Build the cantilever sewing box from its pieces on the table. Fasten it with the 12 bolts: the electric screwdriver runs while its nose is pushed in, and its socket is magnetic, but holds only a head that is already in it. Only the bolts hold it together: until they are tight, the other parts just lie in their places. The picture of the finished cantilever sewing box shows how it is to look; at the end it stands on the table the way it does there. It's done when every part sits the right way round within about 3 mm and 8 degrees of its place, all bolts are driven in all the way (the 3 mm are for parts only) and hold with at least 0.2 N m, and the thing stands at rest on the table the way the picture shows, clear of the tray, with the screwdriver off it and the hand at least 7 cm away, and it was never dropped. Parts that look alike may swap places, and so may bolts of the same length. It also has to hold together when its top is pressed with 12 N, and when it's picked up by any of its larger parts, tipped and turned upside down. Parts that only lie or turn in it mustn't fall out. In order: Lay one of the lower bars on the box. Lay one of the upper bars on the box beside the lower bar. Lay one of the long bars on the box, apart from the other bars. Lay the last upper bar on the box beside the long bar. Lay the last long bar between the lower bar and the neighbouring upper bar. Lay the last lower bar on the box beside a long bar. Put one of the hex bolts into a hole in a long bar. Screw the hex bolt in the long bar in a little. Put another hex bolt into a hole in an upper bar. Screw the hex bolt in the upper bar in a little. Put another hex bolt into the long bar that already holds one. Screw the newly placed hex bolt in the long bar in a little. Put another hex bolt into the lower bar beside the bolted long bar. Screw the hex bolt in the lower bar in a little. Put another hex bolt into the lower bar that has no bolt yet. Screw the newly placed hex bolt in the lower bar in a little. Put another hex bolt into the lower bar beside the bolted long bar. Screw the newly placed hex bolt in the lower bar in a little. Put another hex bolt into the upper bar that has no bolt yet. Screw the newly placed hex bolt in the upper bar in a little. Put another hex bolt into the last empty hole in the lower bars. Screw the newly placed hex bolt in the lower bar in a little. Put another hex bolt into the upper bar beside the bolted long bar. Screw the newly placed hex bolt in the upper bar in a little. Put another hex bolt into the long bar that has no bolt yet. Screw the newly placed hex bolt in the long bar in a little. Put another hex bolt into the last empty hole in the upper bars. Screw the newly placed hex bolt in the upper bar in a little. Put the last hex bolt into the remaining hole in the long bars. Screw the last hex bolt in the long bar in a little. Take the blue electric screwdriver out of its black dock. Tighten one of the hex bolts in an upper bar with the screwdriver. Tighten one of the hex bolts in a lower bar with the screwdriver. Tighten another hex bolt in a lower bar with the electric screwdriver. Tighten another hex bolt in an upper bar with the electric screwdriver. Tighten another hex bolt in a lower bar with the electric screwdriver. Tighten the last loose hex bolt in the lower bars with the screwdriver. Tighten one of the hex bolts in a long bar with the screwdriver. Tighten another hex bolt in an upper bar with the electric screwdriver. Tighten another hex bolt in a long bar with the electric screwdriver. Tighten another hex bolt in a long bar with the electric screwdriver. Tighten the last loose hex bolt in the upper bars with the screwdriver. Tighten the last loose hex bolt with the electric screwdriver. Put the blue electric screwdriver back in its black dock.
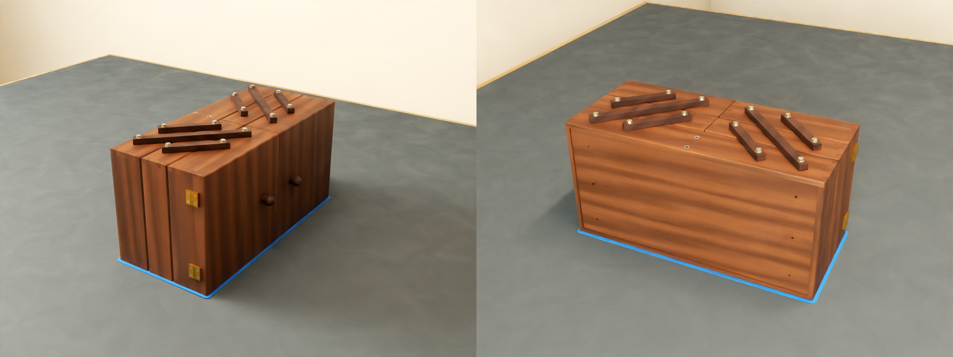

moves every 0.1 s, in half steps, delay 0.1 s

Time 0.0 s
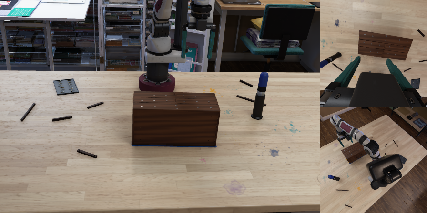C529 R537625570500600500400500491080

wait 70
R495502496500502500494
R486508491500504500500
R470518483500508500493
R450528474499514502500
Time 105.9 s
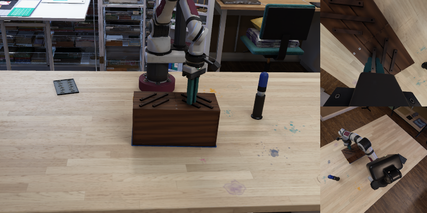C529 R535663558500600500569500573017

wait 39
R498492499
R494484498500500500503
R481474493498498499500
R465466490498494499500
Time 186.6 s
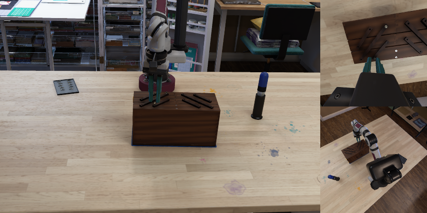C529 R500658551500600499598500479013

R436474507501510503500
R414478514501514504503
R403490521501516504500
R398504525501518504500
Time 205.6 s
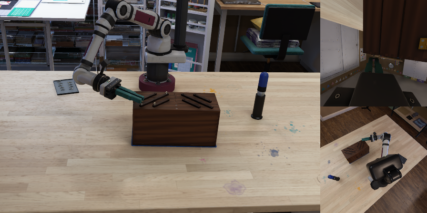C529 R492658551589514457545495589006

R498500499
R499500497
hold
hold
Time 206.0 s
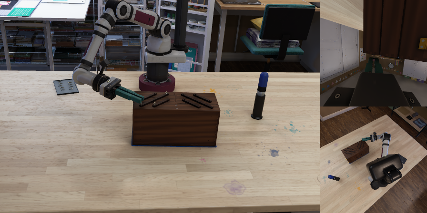C529 R491658550589514457544495589006

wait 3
R500504500
R500506500
hold
hold
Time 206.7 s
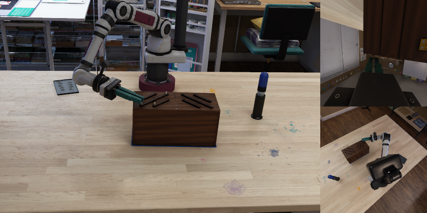C529 R491659550589513457544495589006

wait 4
R501504503
hold
hold
R500500500499500502500
hold
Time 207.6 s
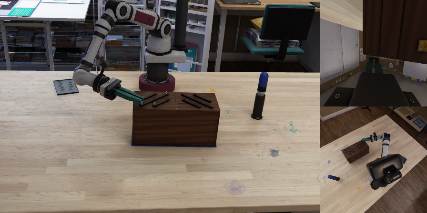C529 R491659551589514457544495589006

hold
hold
R501500498
R501502498
R501504498
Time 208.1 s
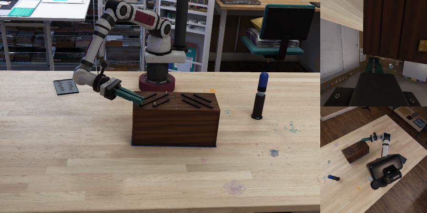C529 R492659550589515457544495589006

R501506498
hold
R500504500
hold
hold
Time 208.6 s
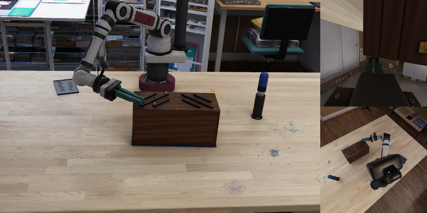C529 R492660550589514457544495589006

hold
R501504498502500501514
R501504498502500501507
R500504500499500502500
hold
R500500500
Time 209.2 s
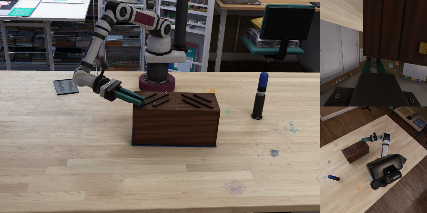C529 R492660550589514457544495590017

hold
hold
R500498500
R500494500
R500492500499496504505
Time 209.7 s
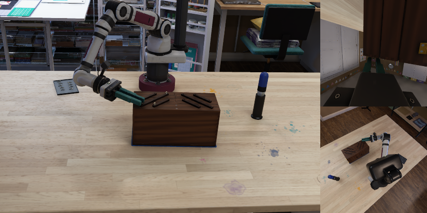C529 R492660550589514457544495589013

R502490501494490511503
R504490501489480519500
R503490503484472526500
R501494503480466533500
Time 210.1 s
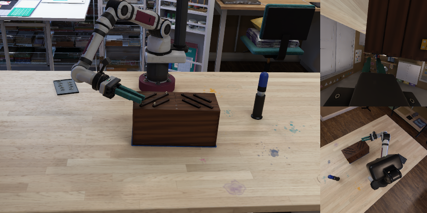C529 R492658551592523467532507595016

R499498502478462539500
R499500502475460540500
R499500502474458537500
R499500502474456537500
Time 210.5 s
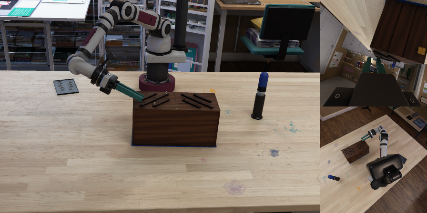C529 R492657551589542486503527596016

R499500502474456537500
R502500501475456536500
R503502499475456534500
R501502498473454533500
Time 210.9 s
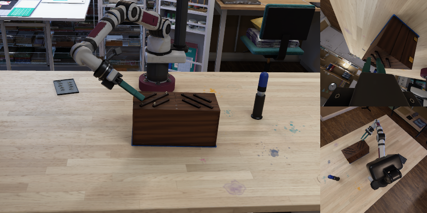C529 R492657551577564503463540584016

R500502500473454533500
R499504502474454531500
R500504500474452531500
R500504500476452532500
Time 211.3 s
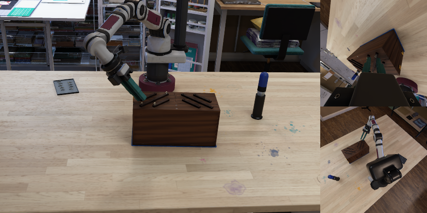C529 R492658552554583513425540552016

R500504500476452532500
R498504499476452532500
R498504499476450532500
R498504499478450531500
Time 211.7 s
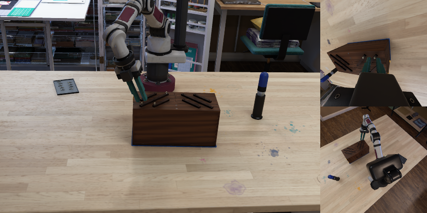C529 R492659551529595512405527514016

R500504500478450531500
R500504500481454529500
R500502500483460524500
R501502498488470517500
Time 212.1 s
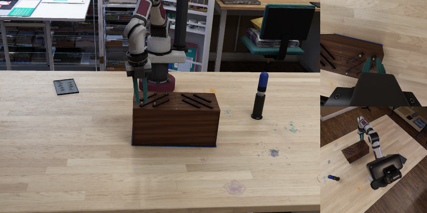C529 R491660551506600504403507479016

R500500500492480512500
R502500501495490507500
hold
hold
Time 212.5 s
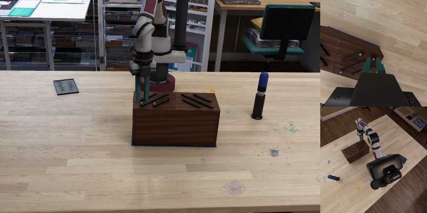C529 R492660551500600500405500469016

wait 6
R500502500
R500506500
R500508500
hold
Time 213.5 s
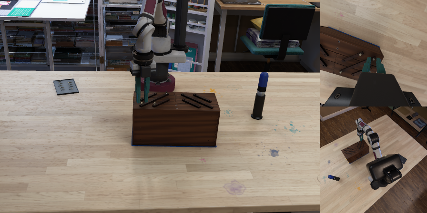C529 R492661551500600500405500469016

R500502500500500500484
hold
hold
hold
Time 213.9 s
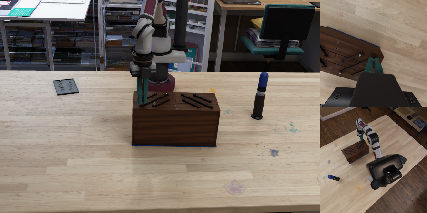C529 R492661551500600500405500469005

R500500500500482500507
R500500500500446500500
R500500500500418500500
R500500500500406500500
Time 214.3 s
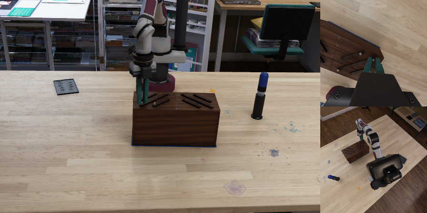C529 R492661551500600500416500446011

R500500500500406500500
R500500500498406499500
R500502500498424499500
R500500500499460502500
